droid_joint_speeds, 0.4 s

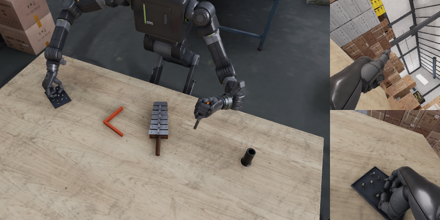R joints 36 70 -56 86 72 -28 33, 498 -418 8, 7 33 -94, 98 -20 0, 4, tips 17 33 107, 18 61 108, 7 44 75, -10 40 66, -21 39 59. L joints 11 32 23 94 122 -56 20, 481 339 309, 18 -95 24, -97 -21 -13, 0, tips 65 -95 79, 22 -39 73, 5 -35 68, -11 -35 68, -30 -50 76. Torso joints 283. Base. Camera 1167 517 1083, -58 -25 -77, -40 91 1

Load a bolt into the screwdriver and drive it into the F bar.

[0.00, 0.00, 0.00, -0.02, 0.02, 0.01, -0.03, 0.96, 0.000, 0.000, 0.000, 0.000, 0.000, 0.000, 0.000, 0.000, 0.000, 0.000, 0.000, 0.000, 0.000, 0.000, 0.000, 0.00, 0.00, 0.00, 0.00, 0.00, 0.00, 0.00, 1.00, 0.000, 0.000, 0.000, 0.000, 0.000, 0.000, 0.000, 0.000, 0.000, 0.000, 0.000, 0.000, 0.000, 0.000, 0.000, 0.000, 0.000, 0.000, 0.000]
